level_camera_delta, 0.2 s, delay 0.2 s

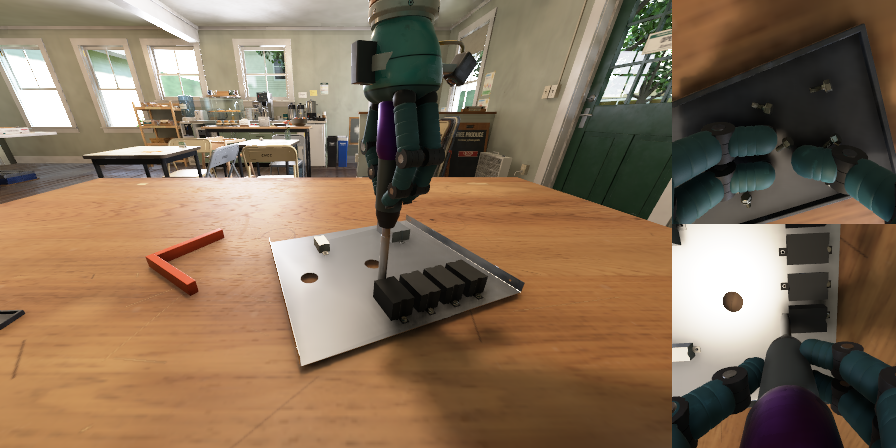R 61 73 266, 2 100 0, 35 0 -94, 20, tips 0 -18 145, 12 18 146, -12 19 147. L -480 227 183, 0 100 0, -93 0 37, 8, tips 0 13 129, 12 -12 130, -12 -12 130. Base. Head 0 24. Camera 229, 0 41 91, 100 0 0

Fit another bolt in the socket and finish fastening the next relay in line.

R500499500500500500485t500530485i500477490m500472487 L500501500500500500492t500496500i500505500m500505500 E500500
